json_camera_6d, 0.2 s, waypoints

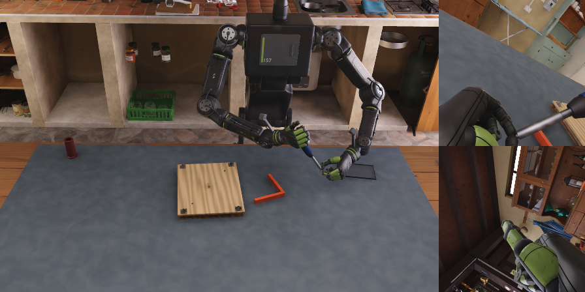R 350 -77 1698, 88 -39 -28, -12 39 -91, 0, tips 65 95 80, 22 40 64, 5 41 70, -11 39 71, -29 44 70. L 404 100 1821, -95 25 20, 0 -61 79, 0, tips 17 -39 106, 19 -52 108, 7 -43 71, -10 -41 63, -22 -39 58. Base. Camera 1201, 1 -82 -57
{"right": {"position": [0.350, -0.077, 1.698], "rotation": [-0.464, -0.836, -0.294, -0.119, 0.388, -0.914], "gripper": 0.000, "thumb": [0.065, 0.095, 0.080], "index": [0.022, 0.040, 0.064], "middle": [0.005, 0.041, 0.070], "ring": [-0.011, 0.039, 0.071], "little": [-0.029, 0.044, 0.070]}, "left": {"position": [0.404, 0.100, 1.821], "rotation": [-0.321, -0.753, -0.574, 0.005, -0.607, 0.794], "gripper": 0.000, "thumb": [0.017, -0.039, 0.106], "index": [0.019, -0.052, 0.108], "middle": [0.007, -0.043, 0.071], "ring": [-0.010, -0.041, 0.063], "little": [-0.022, -0.039, 0.058]}, "base": [0.000, 0.000, 0.000]}

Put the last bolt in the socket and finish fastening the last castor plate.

{"right": {"position": [0.350, -0.078, 1.697], "rotation": [-0.471, -0.831, -0.296, -0.114, 0.390, -0.914], "gripper": 0.000, "thumb": [0.064, 0.095, 0.079], "index": [0.023, 0.041, 0.061], "middle": [0.005, 0.042, 0.065], "ring": [-0.011, 0.040, 0.067], "little": [-0.029, 0.044, 0.069]}, "left": {"position": [0.405, 0.098, 1.820], "rotation": [-0.315, -0.779, -0.543, -0.107, -0.539, 0.835], "gripper": 0.000, "thumb": [0.018, -0.040, 0.105], "index": [0.019, -0.051, 0.107], "middle": [0.006, -0.043, 0.071], "ring": [-0.010, -0.041, 0.063], "little": [-0.021, -0.039, 0.057]}, "base": [0.000, 0.001, 0.000]}
